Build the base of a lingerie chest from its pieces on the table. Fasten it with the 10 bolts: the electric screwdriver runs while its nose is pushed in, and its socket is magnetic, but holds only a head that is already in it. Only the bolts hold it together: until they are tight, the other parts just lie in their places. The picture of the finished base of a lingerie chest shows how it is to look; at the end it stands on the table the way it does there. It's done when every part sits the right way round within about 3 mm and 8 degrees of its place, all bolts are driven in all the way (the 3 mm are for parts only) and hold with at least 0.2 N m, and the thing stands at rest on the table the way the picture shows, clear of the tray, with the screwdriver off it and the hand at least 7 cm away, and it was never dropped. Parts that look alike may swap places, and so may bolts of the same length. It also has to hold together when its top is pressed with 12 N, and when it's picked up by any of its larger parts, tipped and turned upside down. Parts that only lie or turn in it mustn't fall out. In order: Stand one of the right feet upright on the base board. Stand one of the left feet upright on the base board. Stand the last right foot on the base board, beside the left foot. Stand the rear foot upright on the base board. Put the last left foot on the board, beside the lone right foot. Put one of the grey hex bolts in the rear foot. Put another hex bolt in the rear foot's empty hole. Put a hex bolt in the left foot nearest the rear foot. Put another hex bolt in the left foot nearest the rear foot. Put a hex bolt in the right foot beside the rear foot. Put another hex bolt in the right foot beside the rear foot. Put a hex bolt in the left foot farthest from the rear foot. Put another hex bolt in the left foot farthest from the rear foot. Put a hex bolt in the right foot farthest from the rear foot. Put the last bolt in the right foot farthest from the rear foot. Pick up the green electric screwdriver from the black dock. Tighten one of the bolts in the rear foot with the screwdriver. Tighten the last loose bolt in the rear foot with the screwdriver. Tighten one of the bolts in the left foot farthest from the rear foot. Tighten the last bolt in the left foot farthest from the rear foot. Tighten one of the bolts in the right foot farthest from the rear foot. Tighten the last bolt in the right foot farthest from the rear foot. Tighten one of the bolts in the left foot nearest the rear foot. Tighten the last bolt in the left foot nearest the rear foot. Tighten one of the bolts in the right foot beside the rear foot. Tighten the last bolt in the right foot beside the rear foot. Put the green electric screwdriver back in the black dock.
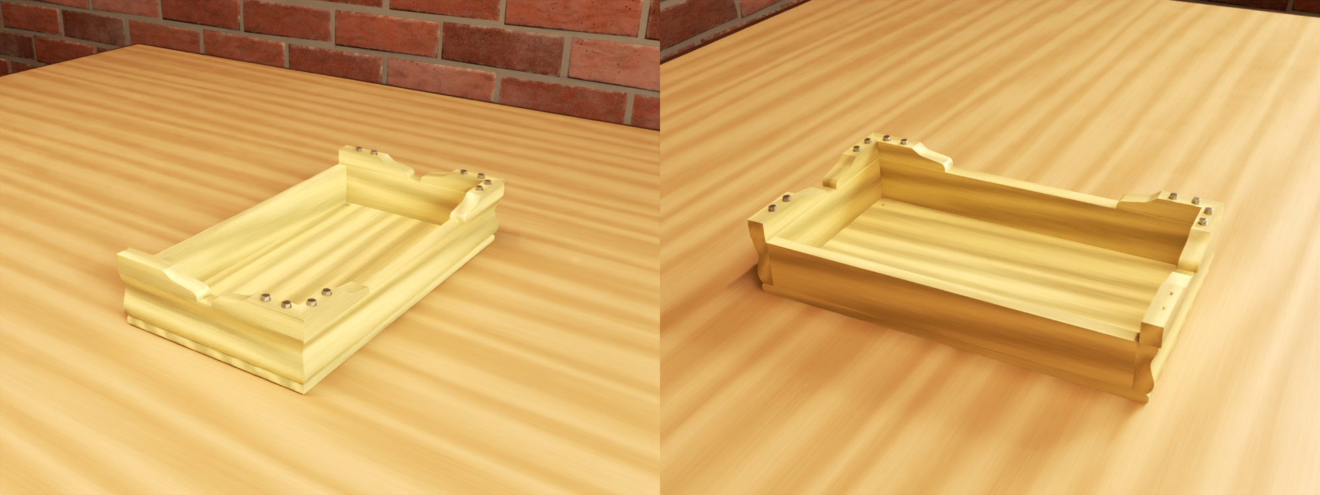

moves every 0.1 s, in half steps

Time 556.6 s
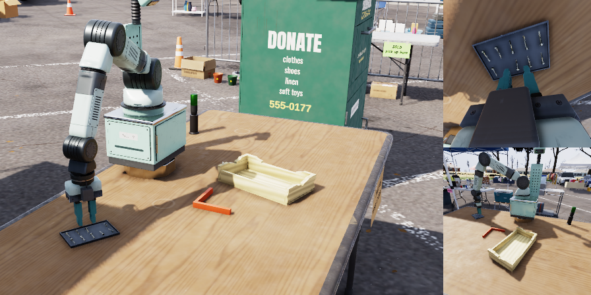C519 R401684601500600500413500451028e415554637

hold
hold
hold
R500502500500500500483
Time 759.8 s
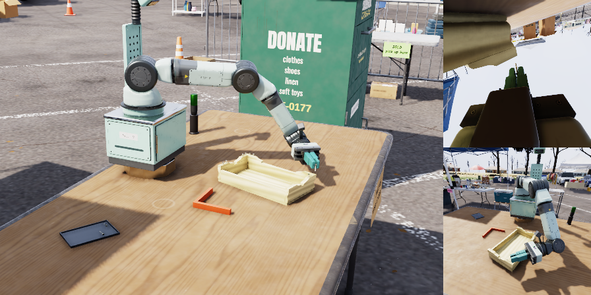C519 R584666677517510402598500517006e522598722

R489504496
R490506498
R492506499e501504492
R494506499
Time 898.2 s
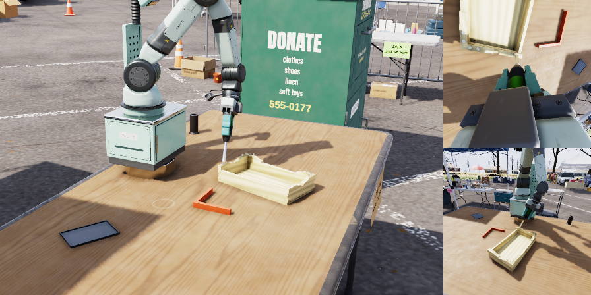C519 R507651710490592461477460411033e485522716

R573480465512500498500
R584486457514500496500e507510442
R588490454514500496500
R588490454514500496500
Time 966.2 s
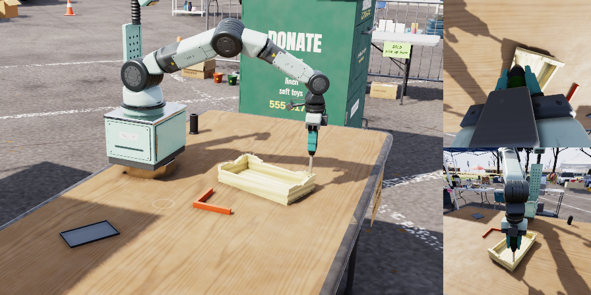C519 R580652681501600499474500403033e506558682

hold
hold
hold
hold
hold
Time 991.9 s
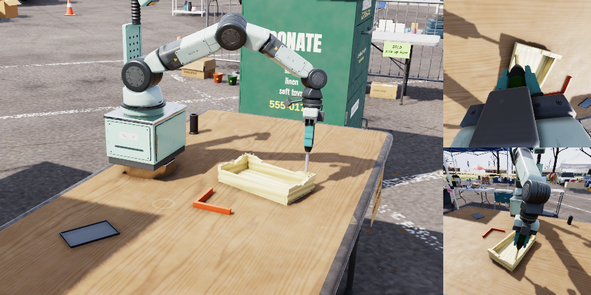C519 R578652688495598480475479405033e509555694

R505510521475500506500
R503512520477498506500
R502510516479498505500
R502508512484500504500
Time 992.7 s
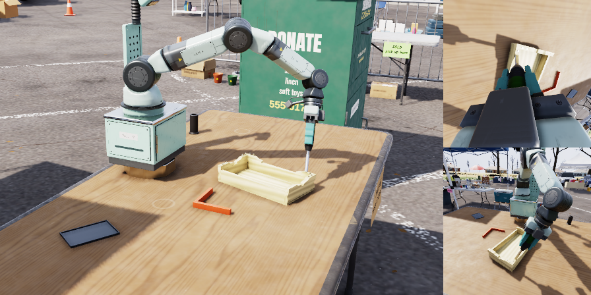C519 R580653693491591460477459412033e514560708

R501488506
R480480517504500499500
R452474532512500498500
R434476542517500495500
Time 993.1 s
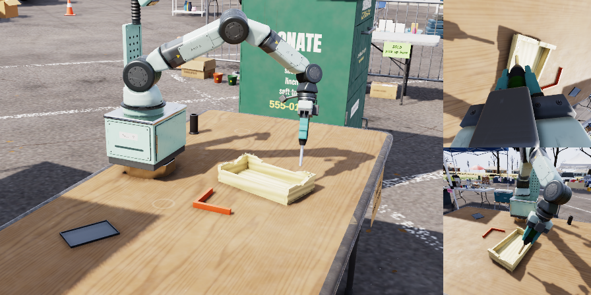C519 R573649698492594466476465409033e511552708

R428484545519500495500e452428479
R424486546519500495500
R422486548520500497500
R422488548520500497500
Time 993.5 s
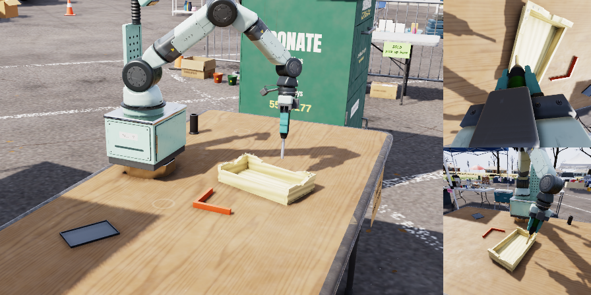C519 R557646709496598480475479405033e500537705

R422490546522500497500
R422492546521500495500
R423496542519500495500
R433502537518500497500
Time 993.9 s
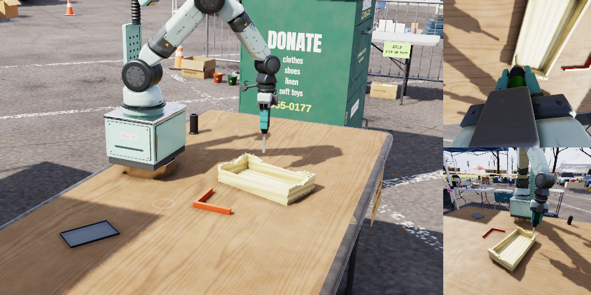C519 R540645718500600494475495403033e489527703

R446506530514500498500
R468504517508500499500
R489500506
hold
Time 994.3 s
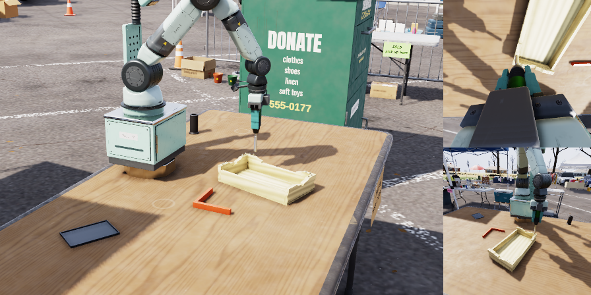C519 R534646722501600500475500403033e486524703

hold
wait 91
R500500502
R498502502
R494504503
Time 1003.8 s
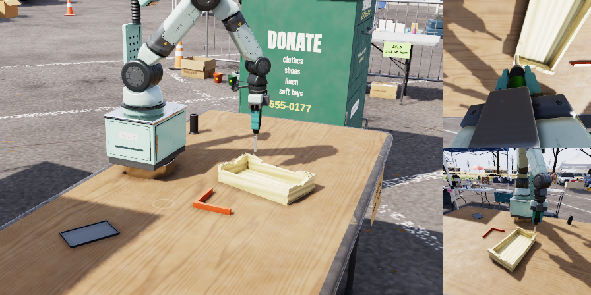C519 R534647722501600499475500403033e486524703

R492506503
R494506503
R498504500
R500502500
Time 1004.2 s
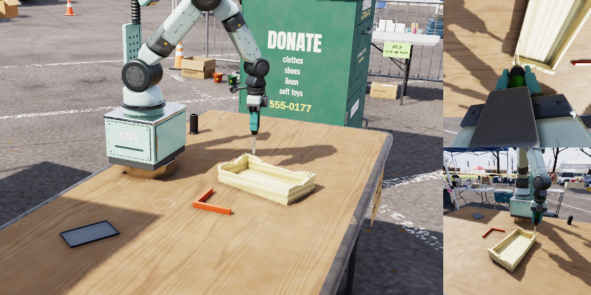C519 R533648722501600499475500403033e487525703

R500502500
hold
R500502500
hold
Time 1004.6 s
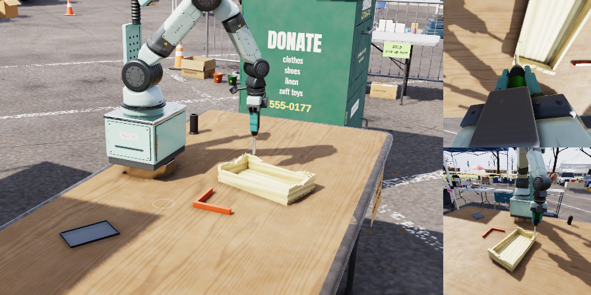C519 R533649722501600499475500403033e487525703

R498502500
R500498500
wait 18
R498502500
R498504502
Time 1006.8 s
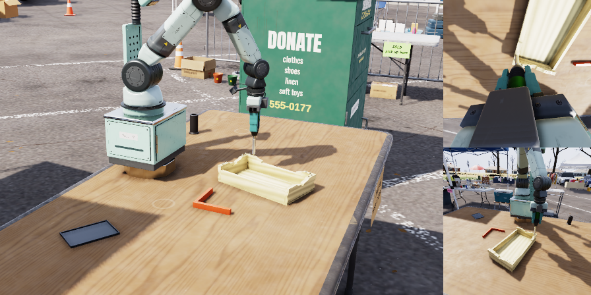C519 R533649722501600499475500403033e487525704

R498506502
R498510500
R498510500
R498510500
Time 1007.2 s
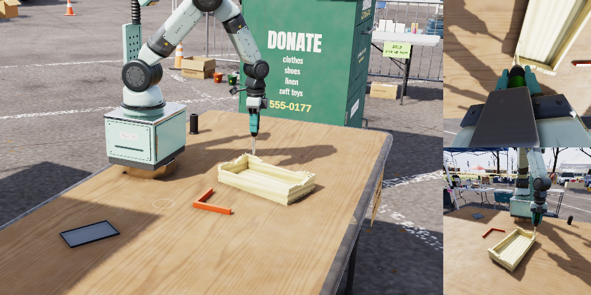C519 R533650722501600499475499403033e488525704

R498510500
hold
R500508500
hold
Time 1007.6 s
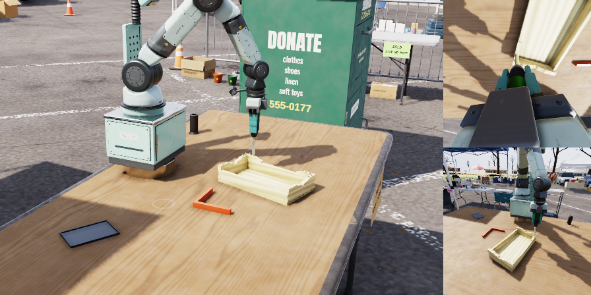C519 R533650722501600499475500403033e488526704

hold
R500506498
hold
hold
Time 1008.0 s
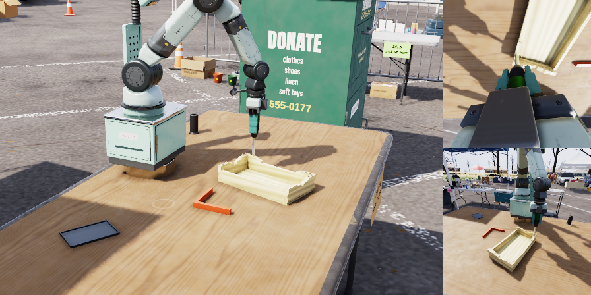C519 R533651722501600500475500403033e488526703

hold
R500508500
hold
hold
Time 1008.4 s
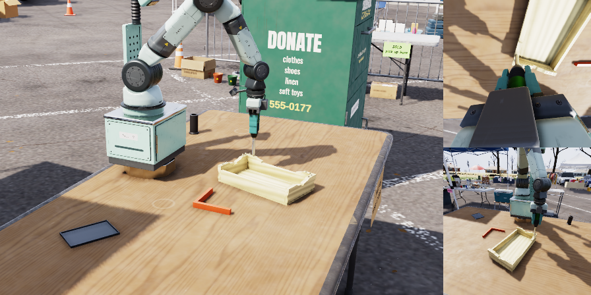C519 R533651722501600499475500403033e488526704

R498506498
hold
hold
R500508500
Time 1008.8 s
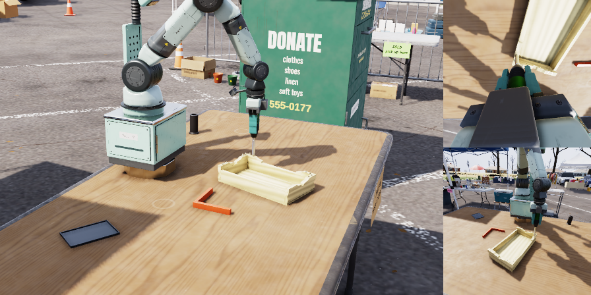C519 R533651722501600500475500403033e488526704

hold
hold
hold
hold
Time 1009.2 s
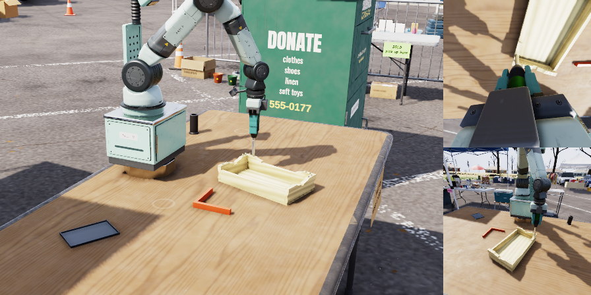C519 R533651722501600500475500403033e488526704

hold
R500508500
hold
hold
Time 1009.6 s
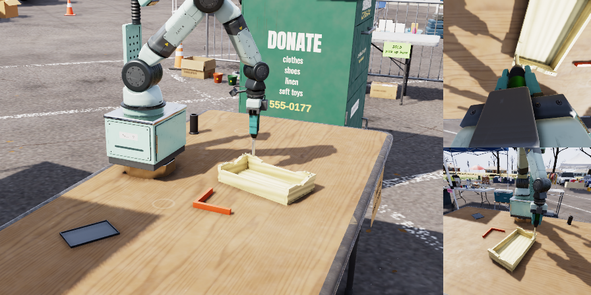C519 R533651722501600499475500403033e489526704

hold
hold
R500508498
hold
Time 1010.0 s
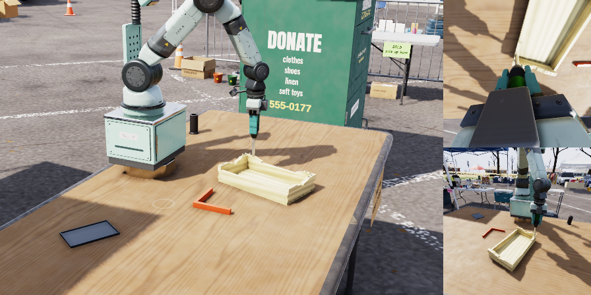C519 R533651722501600500475500403033e489526704

hold
hold
hold
R500508498
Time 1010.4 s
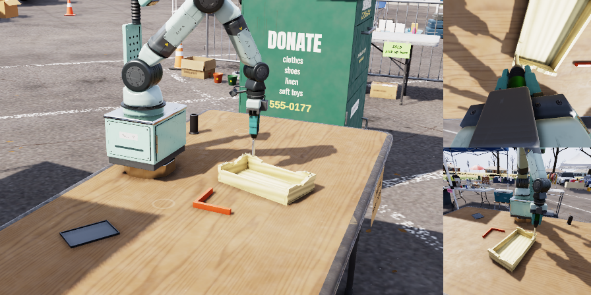C519 R533652722501600500475500403033e489526704

R500510498
hold
R498508500
R498510500
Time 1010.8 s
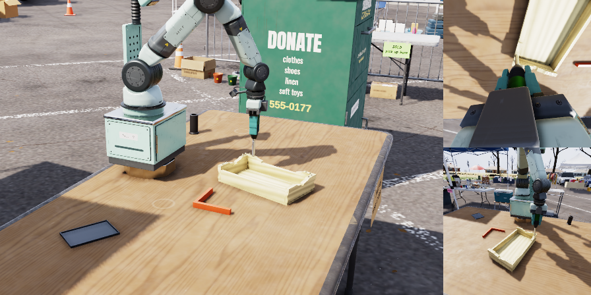C519 R533652722501600500475500403033e489527704

hold
hold
R498512500
hold
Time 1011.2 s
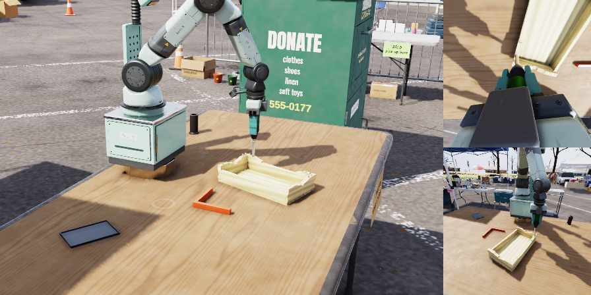C519 R533652722501600500475500403033e489527704

R498512498
R500514498
hold
hold
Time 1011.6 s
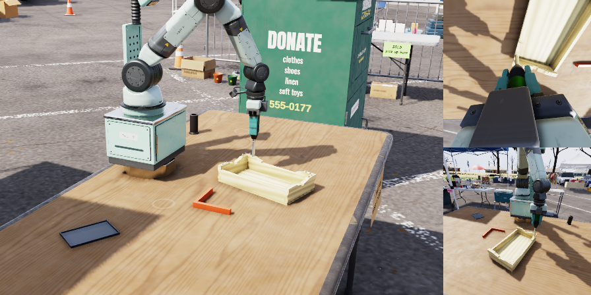C519 R533652722501600500475500403033e489527704

hold
hold
hold
hold
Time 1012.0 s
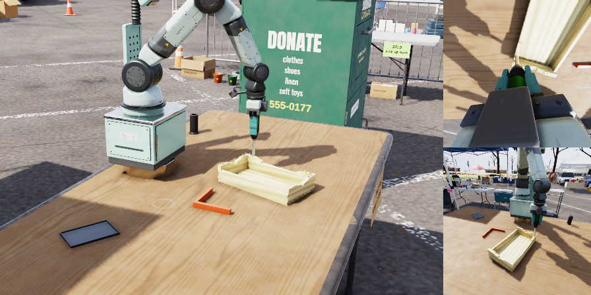C519 R533652722501600500476500403033e489527704

hold
R498514500
hold
hold
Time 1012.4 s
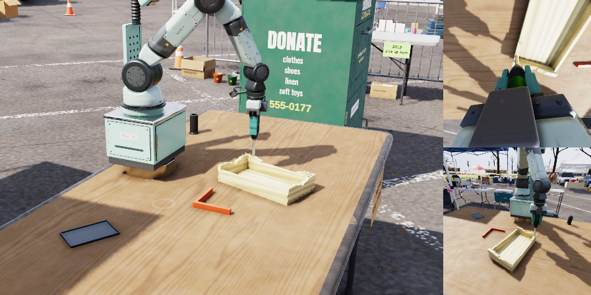C519 R533652722501600499475500403033e489527704

hold
hold
hold
hold
hold
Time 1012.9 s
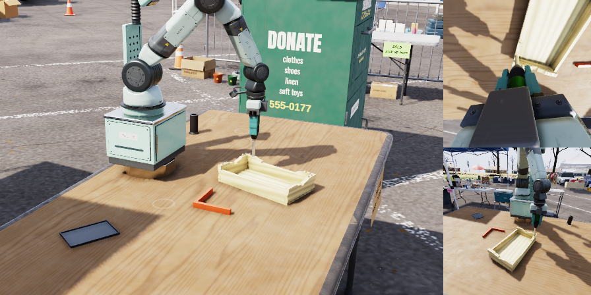C519 R533652722501600499475500403033e489527704

hold
hold
hold
hold
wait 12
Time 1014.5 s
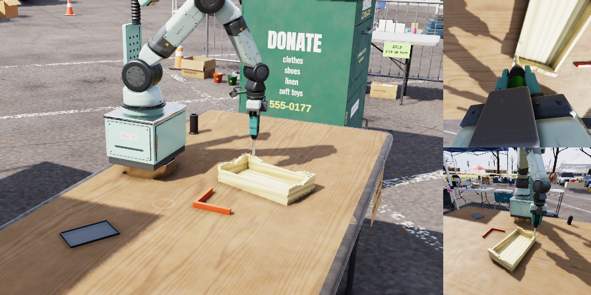C519 R533652722501600499475500403033e489527704

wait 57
R498510500
R500506502498500500500
R503502508490500502500
R504500512483500505500
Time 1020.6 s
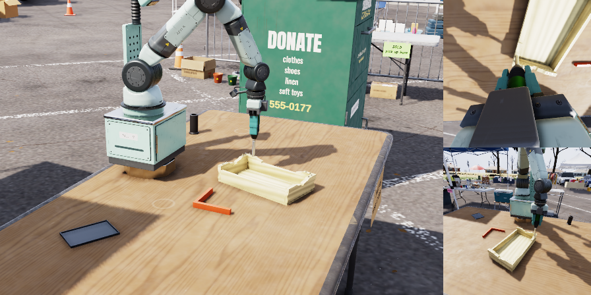C519 R533652723500600496475496403033e490527707

R505502517479502505500
R505506517477502506500
R505508519475500506500
R505510521473498506500
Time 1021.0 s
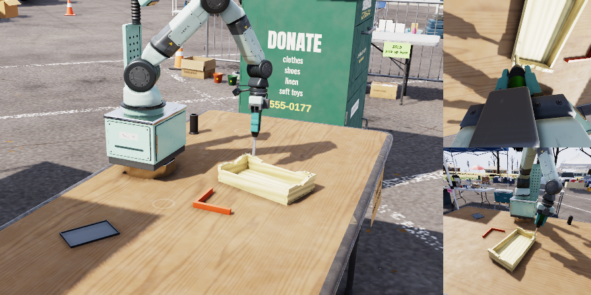C519 R534652727495598479475478406033e493529719

R505510519475500506500
R502510516479500505500
R502510512484500502500
R499506508488500502500
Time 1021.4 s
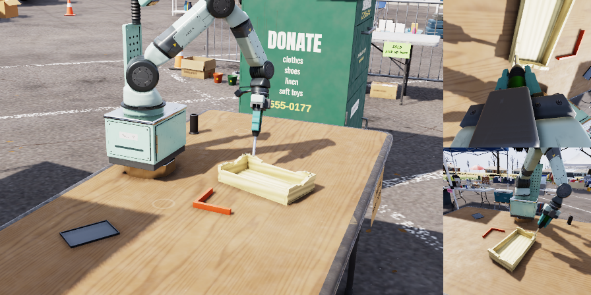C519 R535653731491592463476462411033e497534729

R501502506
R500500502
R500494502
R501488506
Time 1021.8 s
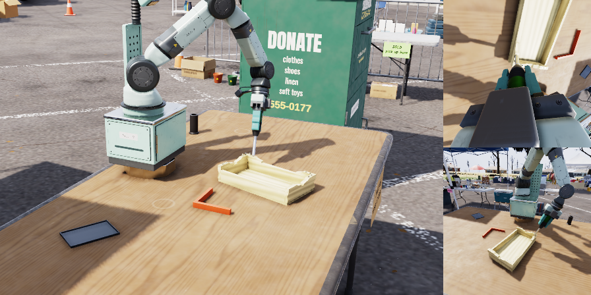C519 R535653732491591460476459412033e497535731

R500470498508500499500
R494444487521500495500
R488440474535500491500
R483462466547498489500
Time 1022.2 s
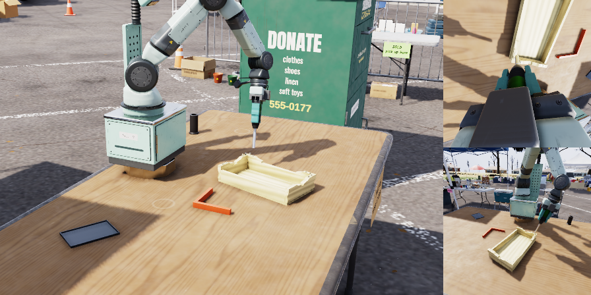C519 R535645731494595471475470408033e489525722

R483492468545500489500
R486520478533500493500
R492526489517500495500
hold
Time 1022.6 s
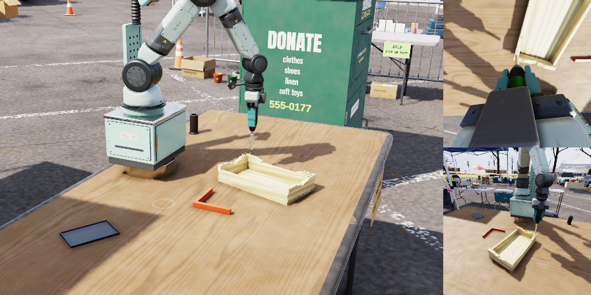C519 R531646725501600499475499403033e484522708

hold
hold
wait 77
R498500500
R496504501
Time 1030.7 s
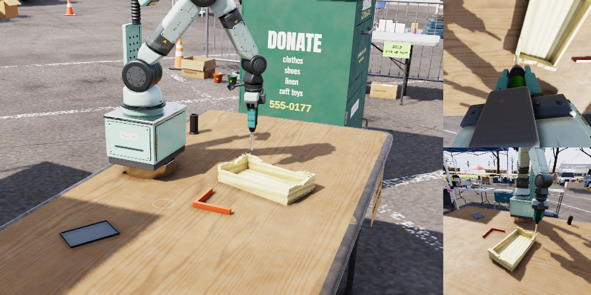C519 R531646725501600499475500403033e484522708

R494508501
R494508503
R494506503
R496504503
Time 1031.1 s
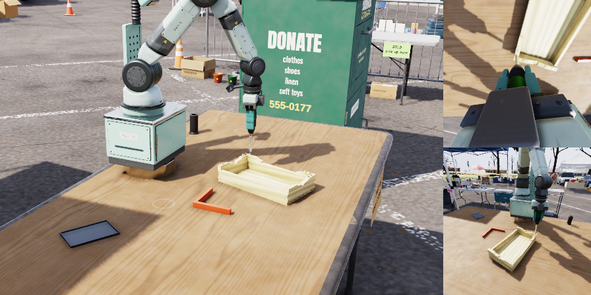C519 R530648725501600499475500403033e485523708

R498504500
R500504500500500502500
R500502500
R500502500
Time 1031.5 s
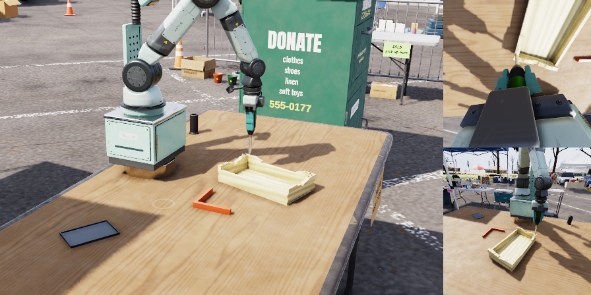C519 R530649725501600499475500403033e486523708

R500502500
hold
R500498500
hold
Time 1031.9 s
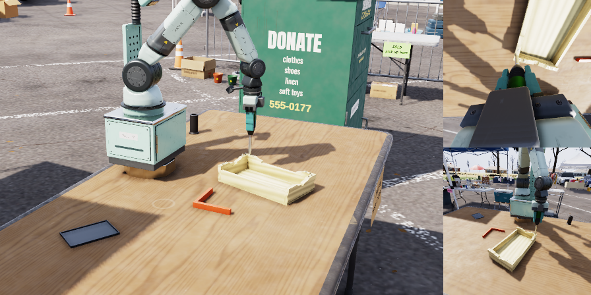C519 R530649725501600499475500403033e486523708

hold
hold
hold
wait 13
R500500500
